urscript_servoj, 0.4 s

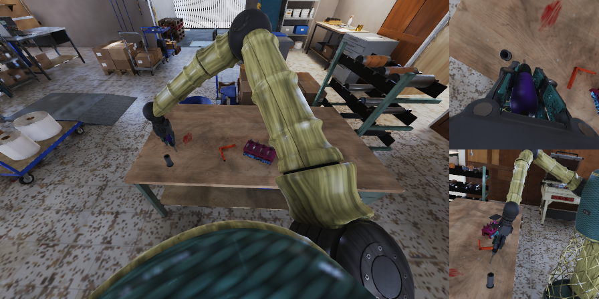R joints 118 14 41 94 102 51 79, 831 -41 1025, 24 -10 -97, -19 -98 6, 29. Torso joints 770. Base. Head -27 47. Camera 121 -36 1618, 61 -31 -73, -45 -89 0
servoj([2.0542, 0.2441, 0.7216, 1.6351, 1.7857, 0.8870, 1.3843])
rq_move(188)
set_torso([0.770])
set_base([0.000, 0.000, 0.0000])
set_head([-0.4715, 0.8190])

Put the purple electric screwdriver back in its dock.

servoj([1.8976, 0.2036, 0.8786, 1.3213, 2.0603, 1.0773, 1.0782])
rq_move(222)
set_base([0.000, 0.000, 0.0001])
